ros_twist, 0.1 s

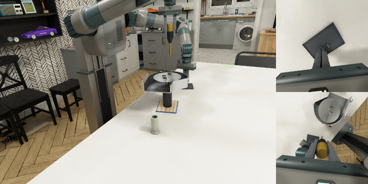R 443 136 390, 0 1 -100, -89 -46 0, 36. L 483 319 15, 0 0 -100, -100 5 0, 2. Base. Camera 925 -927 563, -52 74 -42, 83 55 -8

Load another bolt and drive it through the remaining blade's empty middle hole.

right_twist: {linear: {x: 0.000, y: 0.000, z: 0.000}, angular: {x: 0.00, y: 0.00, z: 0.00}}
right_gripper: {position: 0.026}
left_twist: {linear: {x: 0.000, y: 0.000, z: 0.030}, angular: {x: 0.00, y: 0.00, z: 0.00}}
left_gripper: {position: 0.000}
cmd_vel: {linear: {x: 0.000, y: 0.000}, angular: {z: 0.00}}
